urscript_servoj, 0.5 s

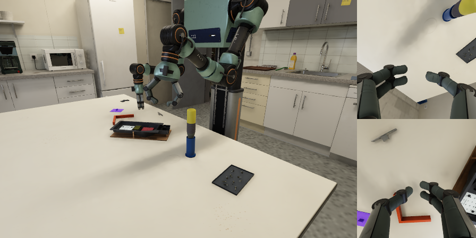R joints -9 16 108 16 -101 -58, 363 -304 858, -3 0 -100, 45 89 -1, 14, tips 0 -16 146, 12 15 147, -12 15 147. L joints 24 -2 101 -4 -109 -49, 568 237 1026, 26 2 -97, -65 74 -16, 32, tips 0 26 130, 12 -24 131, -12 -24 131. Torso joints 834. Base. Camera 941 791 1221, -59 -73 -35, -78 63 0
servoj([-0.1517, 0.2717, 1.8862, 0.2780, -1.7555, -1.0133]) # right
rq_move(227) # right
set_thumb([0.000, -0.016, 0.146]) # right
set_index([0.012, 0.015, 0.147]) # right
set_middle([-0.012, 0.015, 0.147]) # right
servoj([0.4117, -0.0304, 1.7551, -0.0714, -1.8993, -0.8547]) # left
rq_move(189) # left
set_thumb([0.000, 0.026, 0.130]) # left
set_index([0.012, -0.024, 0.131]) # left
set_middle([-0.012, -0.024, 0.131]) # left
set_torso([0.834])
set_base([0.000, 0.000, 0.0000])

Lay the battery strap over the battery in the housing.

servoj([-0.2553, 0.3459, 1.9476, 0.3518, -1.7136, -1.3611]) # right
set_middle([-0.012, 0.014, 0.147]) # right
rq_move(188) # left
set_middle([-0.012, -0.024, 0.130]) # left
set_base([0.000, 0.000, 0.0002])
